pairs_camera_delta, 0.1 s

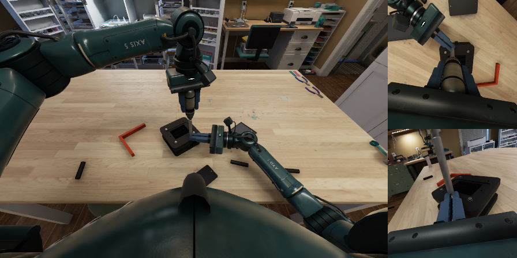R -4 32 552, -98 -7 19, 18 -73 65, 4. L -14 -73 440, 1 67 74, -94 25 -22, 33. Base. Head 0 48. Camera 1271, 0 -67 -74

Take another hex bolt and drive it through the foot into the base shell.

R: position x=+0 y=+6 z=+5 rotation rx=-0.5 ry=+0.9 rz=-1.0 grip=+2 | L: position x=+0 y=+2 z=+3 rotation rx=+0.0 ry=+0.1 rz=+0.0 grip=-33 | base forward=+0 left=+0 turn_left=+0.0 | head pan=+0.1 tilt=+0.0
